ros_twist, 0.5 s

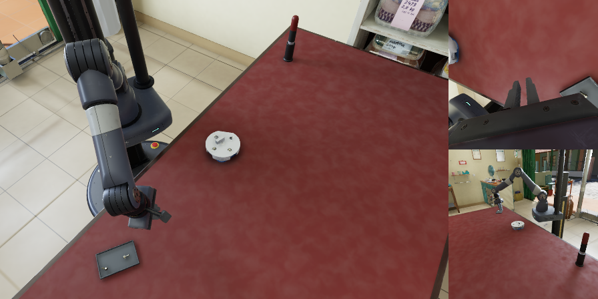R 541 -75 84, -19 30 -93, 74 -58 -34, 14. Base. Camera 1037 -154 966, -52 34 -78, 54 84 0

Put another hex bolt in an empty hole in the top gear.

twist: {linear: {x: 0.048, y: -0.155, z: -0.018}, angular: {x: -0.26, y: -0.38, z: 0.82}}
gripper: {position: 0.014}
cmd_vel: {linear: {x: 0.000, y: 0.000}, angular: {z: 0.000}}
